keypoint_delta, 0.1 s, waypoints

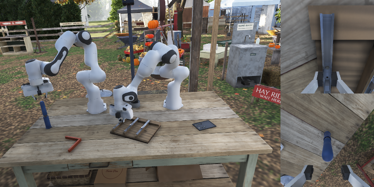R -787 530 1318, 0 100 0, -86 0 -51, 56. L -187 752 1301, 0 100 0, 89 0 -46, 15. Camera 798, -2 38 93, 100 5 0

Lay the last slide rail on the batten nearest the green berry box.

R499499500 L499502500495500501506500496
